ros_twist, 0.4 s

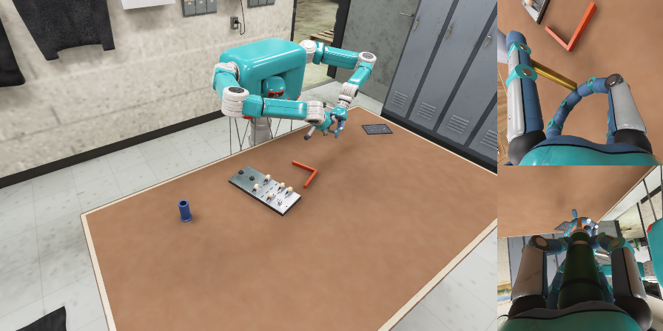R 468 -43 247, -21 74 -64, -67 37 65, 27, tips 0 -22 122, 22 0 122, 0 19 123, -20 0 122. L 440 63 147, 16 -62 -77, -99 -11 -12, 0, tips 0 5 110, 83 0 119, 0 -6 110, -75 0 122. Base. Camera 1071 -954 895, -60 48 -65, 63 78 0

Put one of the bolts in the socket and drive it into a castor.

right_twist: {linear: {x: 0.000, y: 0.000, z: 0.000}, angular: {x: 0.00, y: 0.00, z: 0.00}}
right_gripper: {position: 0.013}
right_thumb: {thumb_x: 0.000, thumb_y: 0.000, thumb_z: 0.000}
right_index: {index_x: 0.000, index_y: 0.000, index_z: 0.000}
right_middle: {middle_x: 0.000, middle_y: 0.000, middle_z: 0.000}
right_ring: {ring_x: 0.000, ring_y: 0.000, ring_z: 0.000}
left_twist: {linear: {x: 0.002, y: -0.001, z: -0.001}, angular: {x: 0.02, y: -0.12, z: -0.17}}
left_gripper: {position: 0.000}
left_thumb: {thumb_x: 0.000, thumb_y: 0.014, thumb_z: 0.009}
left_index: {index_x: 0.000, index_y: 0.000, index_z: 0.000}
left_middle: {middle_x: 0.000, middle_y: -0.022, middle_z: 0.018}
left_ring: {ring_x: 0.000, ring_y: 0.000, ring_z: 0.000}
cmd_vel: {linear: {x: 0.000, y: 0.000}, angular: {z: 0.000}}
